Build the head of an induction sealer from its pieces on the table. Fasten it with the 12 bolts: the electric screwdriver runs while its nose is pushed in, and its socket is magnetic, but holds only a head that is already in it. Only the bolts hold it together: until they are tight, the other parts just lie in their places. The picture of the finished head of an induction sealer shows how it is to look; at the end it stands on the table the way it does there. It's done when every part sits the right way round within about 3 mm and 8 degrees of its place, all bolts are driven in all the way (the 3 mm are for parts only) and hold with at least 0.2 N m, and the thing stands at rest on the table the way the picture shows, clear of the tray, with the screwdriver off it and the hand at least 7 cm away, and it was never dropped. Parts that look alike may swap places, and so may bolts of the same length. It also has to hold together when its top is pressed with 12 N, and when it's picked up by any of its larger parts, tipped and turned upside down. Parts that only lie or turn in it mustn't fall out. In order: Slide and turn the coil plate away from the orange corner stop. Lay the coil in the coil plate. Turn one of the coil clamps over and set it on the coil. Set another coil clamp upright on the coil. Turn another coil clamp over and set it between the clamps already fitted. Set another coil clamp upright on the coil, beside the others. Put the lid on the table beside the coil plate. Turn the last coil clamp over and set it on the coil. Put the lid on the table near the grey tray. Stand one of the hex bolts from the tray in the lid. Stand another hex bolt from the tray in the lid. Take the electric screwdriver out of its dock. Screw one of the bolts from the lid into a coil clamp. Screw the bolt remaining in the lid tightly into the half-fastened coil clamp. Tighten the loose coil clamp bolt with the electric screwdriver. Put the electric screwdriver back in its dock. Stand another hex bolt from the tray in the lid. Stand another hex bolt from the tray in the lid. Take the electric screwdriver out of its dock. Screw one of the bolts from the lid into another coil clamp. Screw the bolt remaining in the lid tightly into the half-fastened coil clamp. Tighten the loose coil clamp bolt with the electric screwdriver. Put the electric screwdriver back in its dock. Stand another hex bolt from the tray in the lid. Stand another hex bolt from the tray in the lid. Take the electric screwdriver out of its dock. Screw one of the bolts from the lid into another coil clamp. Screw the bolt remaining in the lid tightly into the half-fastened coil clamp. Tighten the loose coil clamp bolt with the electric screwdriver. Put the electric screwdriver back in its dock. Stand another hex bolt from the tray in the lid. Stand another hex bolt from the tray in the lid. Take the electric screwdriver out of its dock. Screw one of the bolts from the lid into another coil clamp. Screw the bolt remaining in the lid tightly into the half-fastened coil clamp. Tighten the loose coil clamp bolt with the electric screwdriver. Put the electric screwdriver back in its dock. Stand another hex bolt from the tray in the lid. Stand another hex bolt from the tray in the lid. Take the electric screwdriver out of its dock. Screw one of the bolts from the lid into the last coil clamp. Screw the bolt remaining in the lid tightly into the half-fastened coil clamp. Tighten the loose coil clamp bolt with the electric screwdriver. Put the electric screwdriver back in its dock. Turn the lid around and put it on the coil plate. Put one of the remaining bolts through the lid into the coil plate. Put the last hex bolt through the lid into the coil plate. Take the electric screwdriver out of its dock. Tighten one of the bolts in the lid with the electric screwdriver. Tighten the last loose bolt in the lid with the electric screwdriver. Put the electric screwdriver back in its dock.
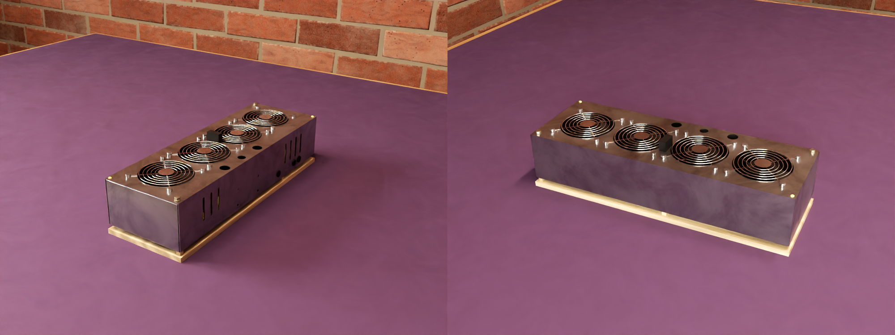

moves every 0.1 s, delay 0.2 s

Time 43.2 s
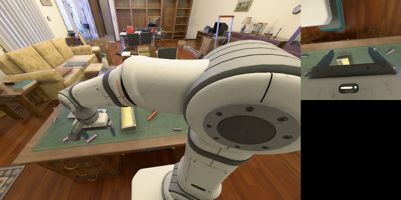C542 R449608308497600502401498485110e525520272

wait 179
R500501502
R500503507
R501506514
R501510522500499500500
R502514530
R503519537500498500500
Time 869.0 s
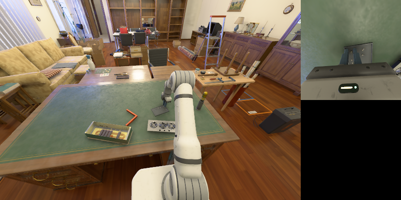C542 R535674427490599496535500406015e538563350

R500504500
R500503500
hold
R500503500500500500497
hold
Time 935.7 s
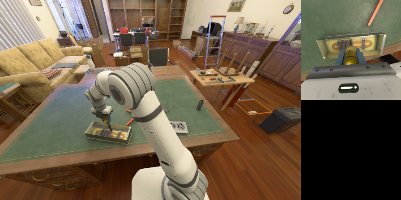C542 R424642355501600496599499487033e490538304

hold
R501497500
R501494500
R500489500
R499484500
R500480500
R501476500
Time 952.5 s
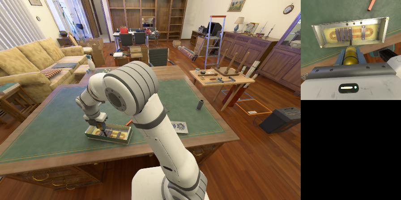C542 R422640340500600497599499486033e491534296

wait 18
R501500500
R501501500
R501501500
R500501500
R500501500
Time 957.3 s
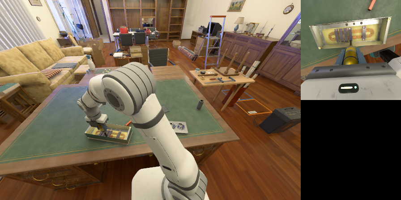C542 R422643340500600497599499486033e490535297

hold
R501504500
hold
hold
hold
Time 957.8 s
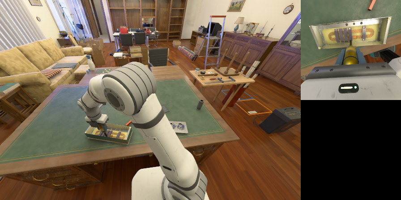C542 R422644340500600497599500486033e490535297

hold
R500504499
hold
hold
hold
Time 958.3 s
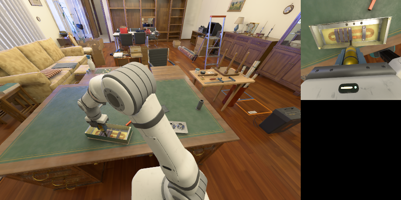C542 R422644340500600497599499486033e490535297

hold
R500504500
hold
hold
hold
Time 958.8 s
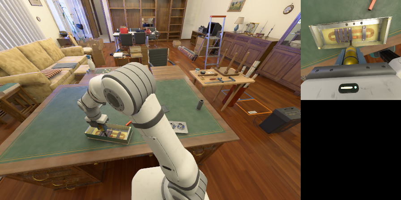C542 R422644340500600497599499486033e490535297

hold
hold
R501504499
hold
hold
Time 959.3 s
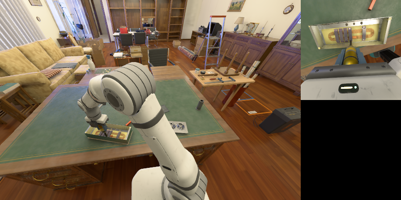C542 R422644340500600497599499486033e490535297

hold
hold
R500504500
hold
hold
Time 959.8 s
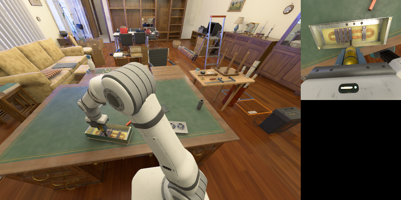C542 R422644340500600497599500487033e490535297

hold
hold
hold
hold
hold
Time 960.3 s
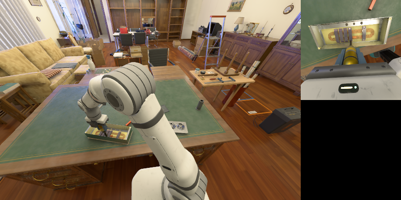C542 R422644340500600497599499486033e490535297

R501501499
R501499499
R501498500
R501498500
R501496500
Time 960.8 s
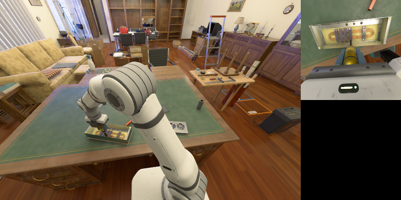C542 R422643340500600497599500486033e490535297

R501495499
hold
hold
hold
R500499500
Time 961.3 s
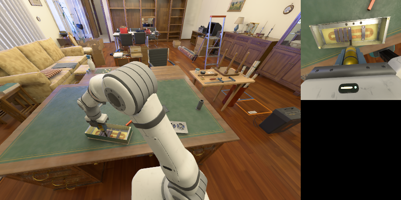C542 R422642339500600497599499486033e491535296

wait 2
R500498500
R500495500
R500493502
R501491504
R502492509
R502494515
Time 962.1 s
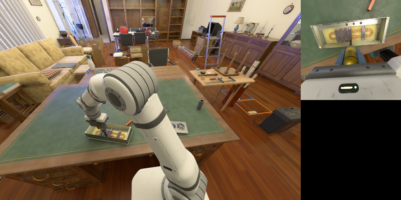C542 R422641340500600497599499486033e491534296

R502497521
R503499526
R503501524
R503503519
R502504512
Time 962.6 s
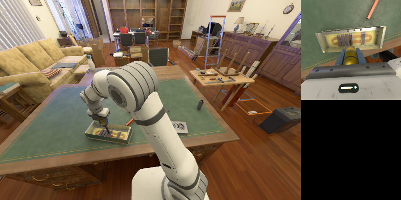C542 R423639349500600496599499486033e491536300

R501503506
R501502502
hold
hold
hold
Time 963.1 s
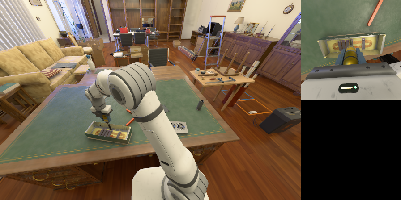C542 R424641355500600497599499486033e490538304

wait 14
R500499499
R500500499
R500501499
R500502499
R500502499
R500499500
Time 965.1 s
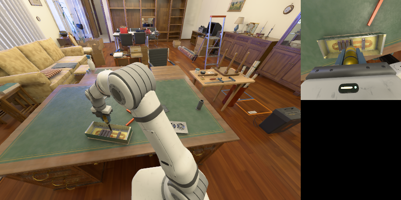C542 R424641355500600497599499486033e490538304

R500499500
hold
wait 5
R501498500
R501497499
hold
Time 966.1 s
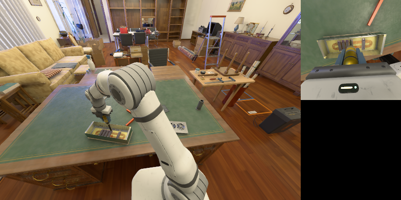C542 R424641355500600497599499486033e490538304

R500498500
R500500501
hold
R501501500
hold
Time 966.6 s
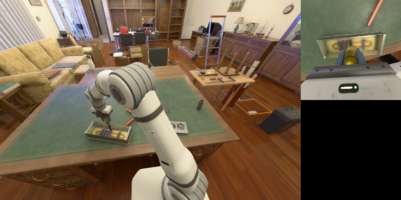C542 R424641355500600497599499486033e490538304

R500501500
R500501500
R500501499
R501501499
R500501500
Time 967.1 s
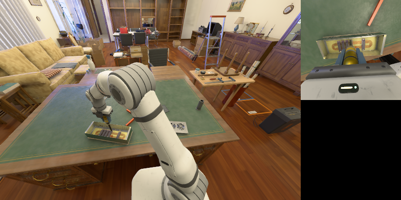C542 R425642355500600497599499486033e490538304

R500501500
hold
R500499500
hold
hold
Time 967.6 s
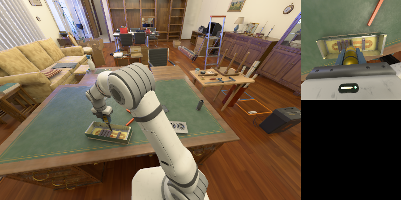C542 R424643355500600497599499486033e490538304

hold
hold
hold
hold
R501501500
